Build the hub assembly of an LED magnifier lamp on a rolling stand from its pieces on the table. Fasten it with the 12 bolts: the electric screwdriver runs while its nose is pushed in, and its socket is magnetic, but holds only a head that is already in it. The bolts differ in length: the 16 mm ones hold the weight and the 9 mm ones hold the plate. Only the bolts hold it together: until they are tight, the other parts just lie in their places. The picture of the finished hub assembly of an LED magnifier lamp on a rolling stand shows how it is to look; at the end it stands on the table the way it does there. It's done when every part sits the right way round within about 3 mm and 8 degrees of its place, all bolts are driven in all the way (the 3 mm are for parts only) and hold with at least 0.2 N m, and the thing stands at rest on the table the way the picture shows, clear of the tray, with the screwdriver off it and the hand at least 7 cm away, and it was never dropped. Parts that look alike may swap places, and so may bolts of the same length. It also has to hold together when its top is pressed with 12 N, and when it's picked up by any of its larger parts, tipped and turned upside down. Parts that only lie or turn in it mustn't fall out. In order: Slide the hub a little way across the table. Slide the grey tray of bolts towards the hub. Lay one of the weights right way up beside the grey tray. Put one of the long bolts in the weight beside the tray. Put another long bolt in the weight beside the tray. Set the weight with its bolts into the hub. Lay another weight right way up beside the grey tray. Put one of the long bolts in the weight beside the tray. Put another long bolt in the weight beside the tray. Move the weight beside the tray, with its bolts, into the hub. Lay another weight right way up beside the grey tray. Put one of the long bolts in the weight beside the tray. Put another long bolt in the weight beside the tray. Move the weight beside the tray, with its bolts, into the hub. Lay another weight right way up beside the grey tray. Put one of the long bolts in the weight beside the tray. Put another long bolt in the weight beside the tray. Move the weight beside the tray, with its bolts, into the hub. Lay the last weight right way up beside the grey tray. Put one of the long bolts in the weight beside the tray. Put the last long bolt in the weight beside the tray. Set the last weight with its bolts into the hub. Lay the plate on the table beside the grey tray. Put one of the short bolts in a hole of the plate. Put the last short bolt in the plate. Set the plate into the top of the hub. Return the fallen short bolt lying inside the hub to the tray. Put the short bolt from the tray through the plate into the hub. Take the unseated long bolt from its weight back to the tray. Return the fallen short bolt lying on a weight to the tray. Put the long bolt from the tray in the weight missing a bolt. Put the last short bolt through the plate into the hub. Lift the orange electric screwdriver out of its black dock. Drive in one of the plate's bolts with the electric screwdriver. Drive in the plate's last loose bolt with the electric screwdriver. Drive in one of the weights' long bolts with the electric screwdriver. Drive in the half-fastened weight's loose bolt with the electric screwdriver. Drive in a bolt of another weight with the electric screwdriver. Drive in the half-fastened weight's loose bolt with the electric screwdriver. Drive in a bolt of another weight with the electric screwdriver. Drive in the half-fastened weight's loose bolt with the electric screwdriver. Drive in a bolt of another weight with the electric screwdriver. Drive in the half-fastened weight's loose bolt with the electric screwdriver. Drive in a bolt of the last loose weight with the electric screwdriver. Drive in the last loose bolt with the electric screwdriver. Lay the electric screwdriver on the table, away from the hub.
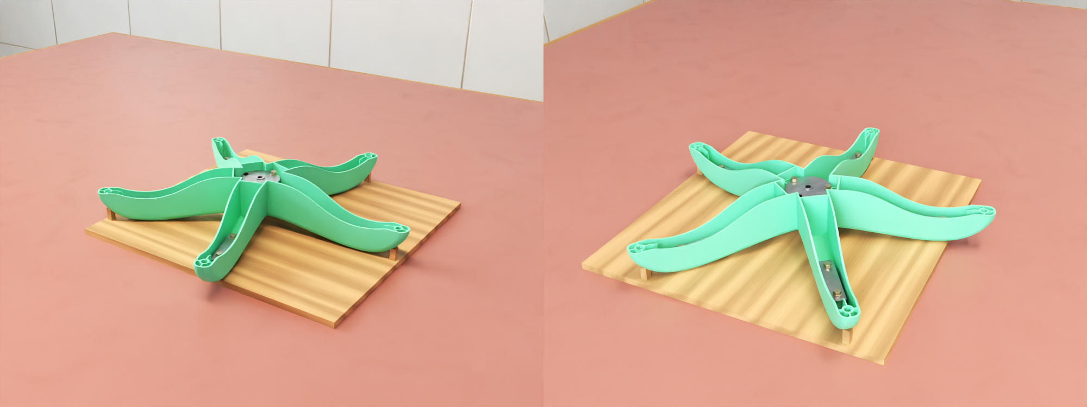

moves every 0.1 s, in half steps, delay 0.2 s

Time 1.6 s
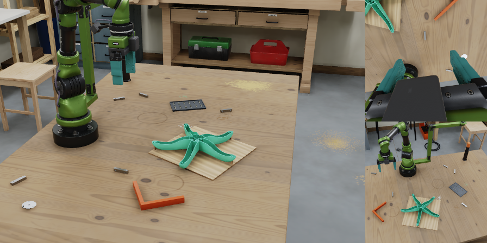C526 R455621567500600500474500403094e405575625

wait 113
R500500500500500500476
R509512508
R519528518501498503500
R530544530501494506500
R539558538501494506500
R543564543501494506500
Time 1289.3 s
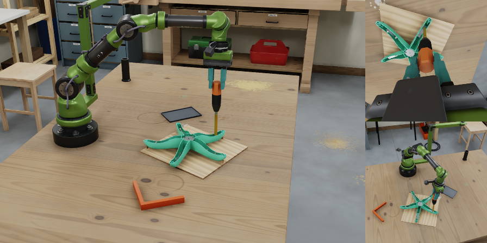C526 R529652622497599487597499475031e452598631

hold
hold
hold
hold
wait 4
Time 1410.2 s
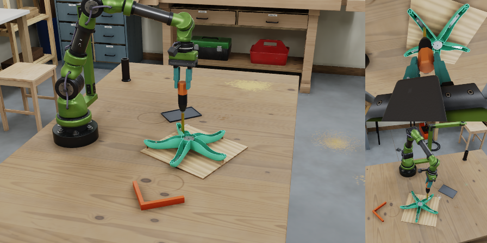C526 R498653627496599486596500474031e424579633

hold
hold
hold
R500510500
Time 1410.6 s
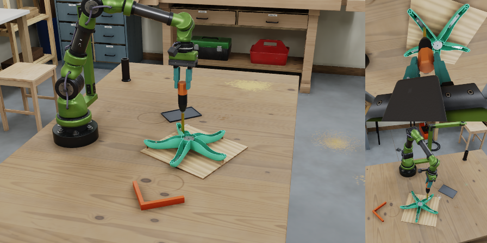C526 R498653627496599486596500474031e424579633

hold
hold
hold
hold
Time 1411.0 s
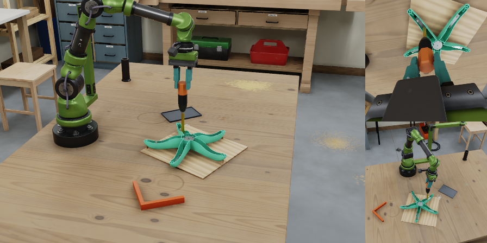C526 R498653627496599486596500474031e425579633

hold
hold
R500510500
hold
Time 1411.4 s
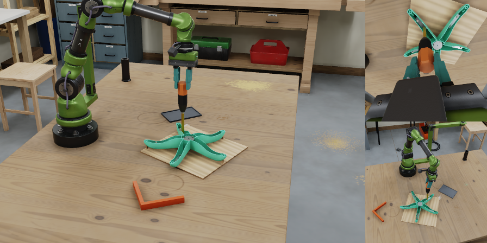C526 R498653627496599486596500474031e425579633

hold
hold
hold
R500510500
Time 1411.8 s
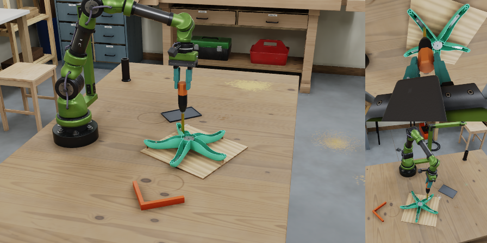C526 R498653627496599486596500474031e425579633

hold
hold
hold
R500510500
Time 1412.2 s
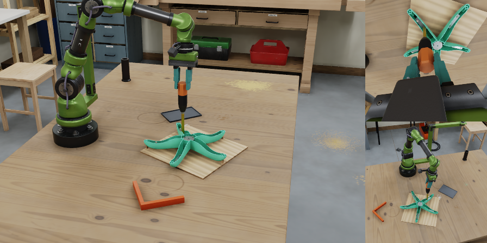C526 R498654627496599486596500474031e425579633

hold
hold
hold
R500510500
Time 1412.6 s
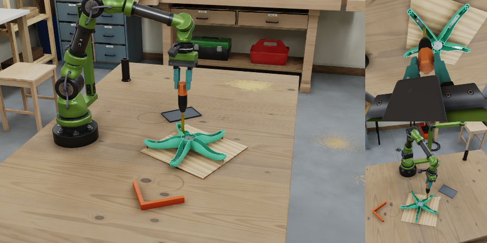C526 R498654627496599486596500474031e425579633

hold
hold
R500510500
hold
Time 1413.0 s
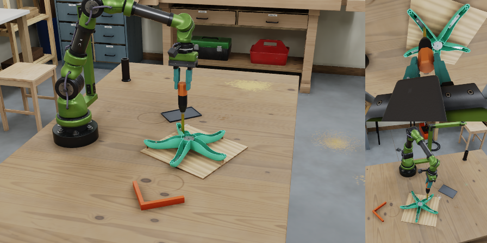C526 R498654627496599486596500474031e425579633

hold
R500510500
hold
hold
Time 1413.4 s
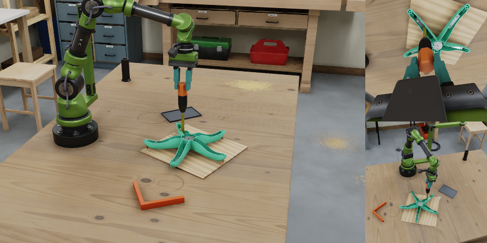C526 R498654627496599486596500474031e425579633

R501510498
hold
R500510500
hold
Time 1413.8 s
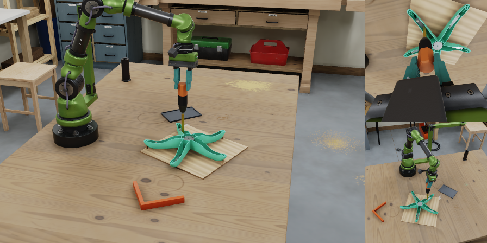C526 R499654627496599486596500474031e425579633

R500510500
hold
R501512498
hold
